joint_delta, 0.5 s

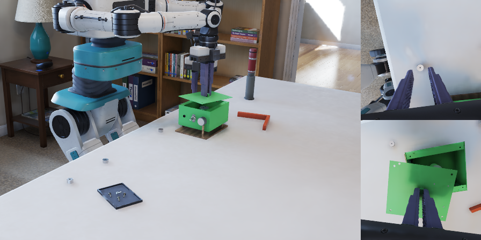R joints 93 14 -91 78 -89 91 -96, 510 -38 160, 2 -2 -100, 34 94 -1, 7. L joints 89 49 -106 123 -100 76 -15, 364 190 59, 0 0 -100, 100 0 0, 34. Torso joints 335. Camera 1226 -1449 615, -47 81 -34, 86 51 3

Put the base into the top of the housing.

R480429500456496483332493 L500500500500500500499500
